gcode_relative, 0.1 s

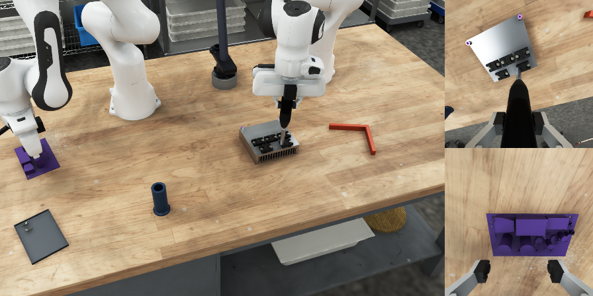R 248 -697 74, 0 0 -100, -96 -28 0, 74. L 446 44 202, 8 -2 -100, 34 94 1, 34. Camera 1307 -427 917, -70 22 -68, 30 95 0

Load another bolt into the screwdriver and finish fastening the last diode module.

T2 G91 G1 X0.0 Y0.0 Z0.0 A0.0 B0.0 C0.0 S0.0
